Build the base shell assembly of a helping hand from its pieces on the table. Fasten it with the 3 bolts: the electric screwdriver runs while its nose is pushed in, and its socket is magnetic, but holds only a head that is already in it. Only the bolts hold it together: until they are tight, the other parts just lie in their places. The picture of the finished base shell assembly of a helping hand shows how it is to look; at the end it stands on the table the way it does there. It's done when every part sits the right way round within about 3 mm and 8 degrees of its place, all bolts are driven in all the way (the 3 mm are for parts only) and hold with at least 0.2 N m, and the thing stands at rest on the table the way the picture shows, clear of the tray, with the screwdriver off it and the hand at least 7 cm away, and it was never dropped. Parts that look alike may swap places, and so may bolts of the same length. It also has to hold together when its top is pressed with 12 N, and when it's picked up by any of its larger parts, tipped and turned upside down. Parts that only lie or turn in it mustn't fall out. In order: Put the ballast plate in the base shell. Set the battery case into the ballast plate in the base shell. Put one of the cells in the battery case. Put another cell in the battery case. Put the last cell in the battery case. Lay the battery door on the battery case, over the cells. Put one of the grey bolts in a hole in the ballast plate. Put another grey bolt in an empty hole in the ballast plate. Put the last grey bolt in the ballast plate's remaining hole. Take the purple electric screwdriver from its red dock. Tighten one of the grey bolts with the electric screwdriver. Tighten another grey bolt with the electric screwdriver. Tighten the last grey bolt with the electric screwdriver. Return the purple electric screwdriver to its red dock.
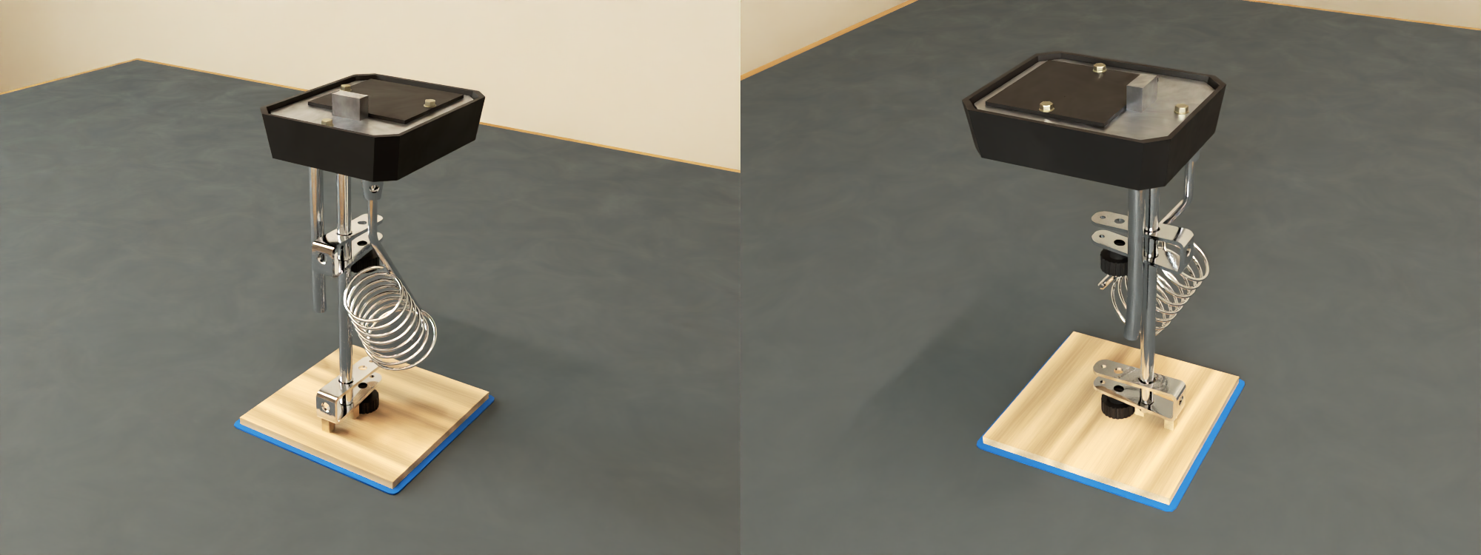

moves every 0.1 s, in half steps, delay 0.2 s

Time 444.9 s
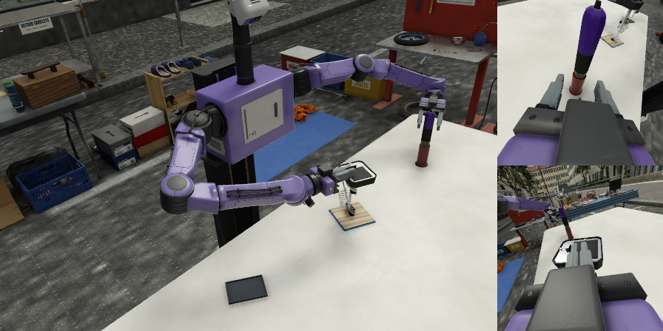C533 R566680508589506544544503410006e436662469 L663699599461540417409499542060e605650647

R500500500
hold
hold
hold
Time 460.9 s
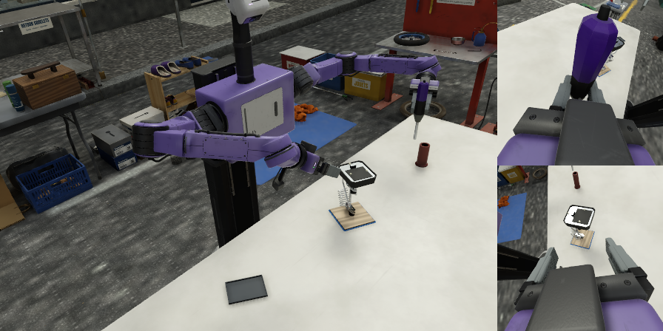C533 R539658484559562552566499425094e426620475 L637665570461542418409499542034e594650667

L386460425497498501500
L383460423499496502500
L381458419
L379458418
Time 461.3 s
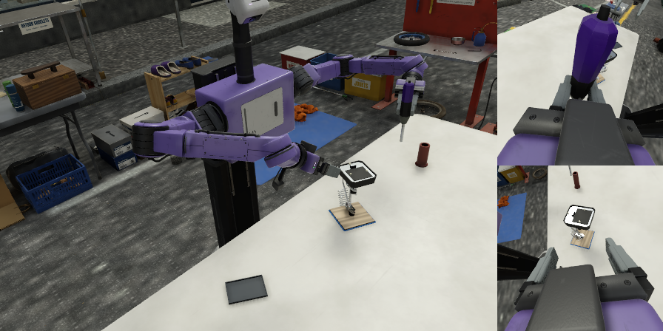C533 R539658484559562552566499425094e426620475 L620660559463542417409499541034e591654670

L382456415497498501500
L384458414
L385462412497496501500
L386464415
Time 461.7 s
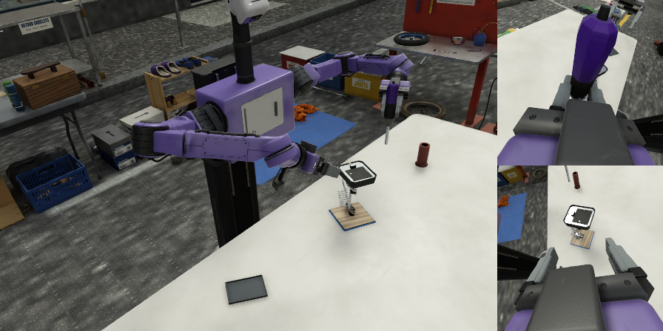C533 R539658484559562552566499425094e426620475 L602654546464542417408499539034e593651668

L385466417
L388466423499498502500
L393470430
L404478439
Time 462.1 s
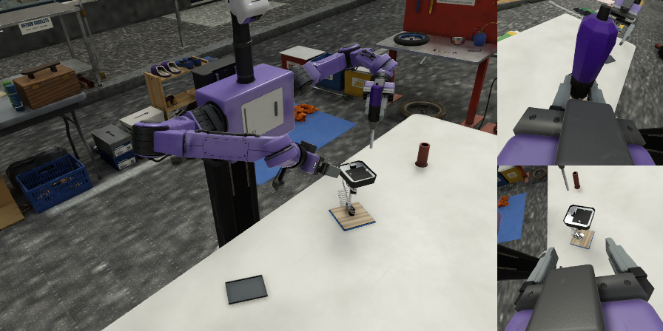C533 R539658484559562552566499425094e426620475 L585648533465542416407499538034e597641662

L416488445e512434443
L439504458
L460520473500500500500
L479524485
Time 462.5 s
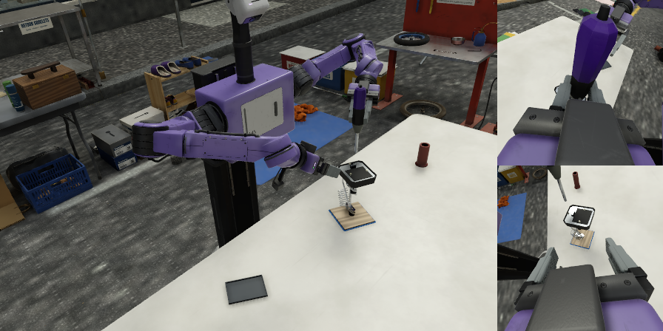C533 R539658484559562552566499425094e426620475 L571645523466542416407499537034e599629653

hold
hold
hold
hold
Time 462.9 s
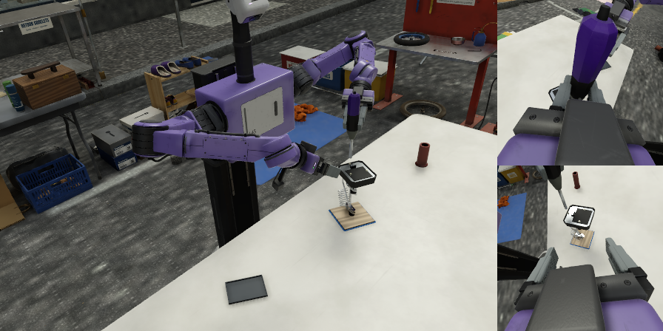C533 R539659484559562552566499425094e426620475 L567648520466542416407498537034e600626649

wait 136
L498502499
L499506494
L496510495
L497510498
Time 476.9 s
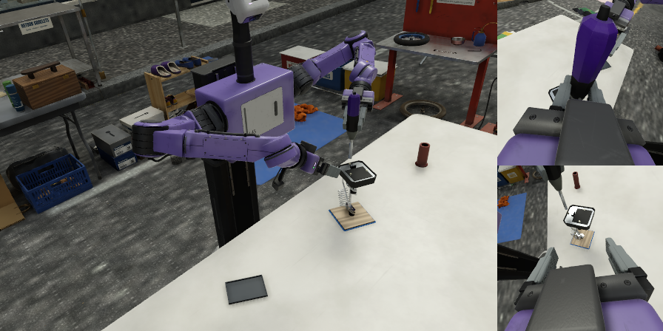C533 R539658484559562552566499425094e426620475 L567649520466542416407498537034e600626649

L497510501
L499510502
L499510502
L500508500
